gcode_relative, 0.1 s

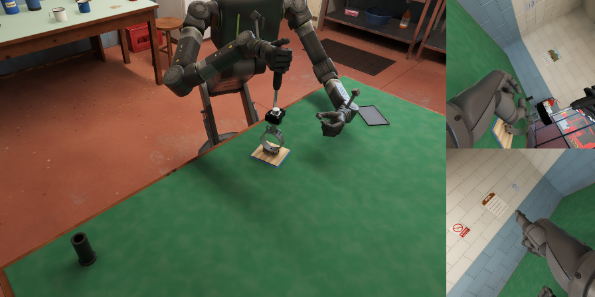R 577 -41 401, 59 81 4, 80 -59 10, 0, tips 66 95 80, 22 38 66, 5 35 62, -11 34 62, -29 46 73. L 608 57 150, -10 -97 23, -99 10 1, 4, tips 18 -34 106, 18 -61 108, 6 -44 74, -10 -40 66, -21 -39 60. Base. Camera 1429 -578 835, -73 24 -64, 31 95 0

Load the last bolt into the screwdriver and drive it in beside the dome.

T1 G91 G1 X-1.4 Y0.3 Z0.0 A0.0 B-0.7 C0.0 S0.0
T2 G91 G1 X0.0 Y0.0 Z0.0 A0.0 B0.0 C0.0 S3.2
